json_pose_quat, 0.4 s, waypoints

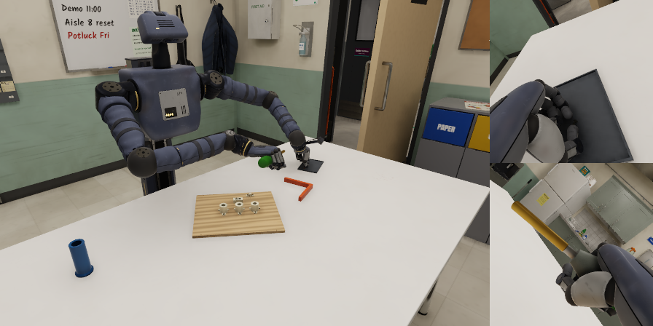R 584 131 162, 58 15 -80, 66 50 56, 0, tips 36 63 103, 19 34 72, 6 33 72, -9 28 69, -21 28 68. L 416 541 2, 12 14 -98, 50 -86 -7, 3, tips 18 -34 107, 18 -60 108, 6 -43 75, -10 -40 66, -21 -39 59. Camera 1186 -616 624, -66 63 -41, 69 73 0
{"right": {"position": [0.584, 0.131, 0.162], "rotation": [0.229, 0.453, 0.835, 0.213], "gripper": 0.000, "thumb": [0.036, 0.063, 0.103], "index": [0.019, 0.034, 0.072], "middle": [0.006, 0.033, 0.072], "ring": [-0.009, 0.028, 0.069], "little": [-0.021, 0.028, 0.068]}, "left": {"position": [0.416, 0.541, 0.002], "rotation": [0.054, -0.963, -0.254, -0.074], "gripper": 0.003, "thumb": [0.018, -0.034, 0.107], "index": [0.018, -0.060, 0.108], "middle": [0.006, -0.043, 0.075], "ring": [-0.010, -0.040, 0.066], "little": [-0.021, -0.039, 0.059]}}

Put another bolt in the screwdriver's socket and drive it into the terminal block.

{"right": {"position": [0.584, 0.131, 0.164], "rotation": [0.231, 0.448, 0.838, 0.210], "thumb": [0.035, 0.065, 0.102], "index": [0.021, 0.044, 0.057], "middle": [0.005, 0.042, 0.055], "ring": [-0.011, 0.040, 0.049], "little": [-0.021, 0.039, 0.048]}, "left": {"position": [0.416, 0.541, -0.004], "rotation": [0.055, -0.963, -0.254, -0.074], "gripper": 0.002, "middle": [0.006, -0.044, 0.075], "ring": [-0.010, -0.040, 0.065]}}
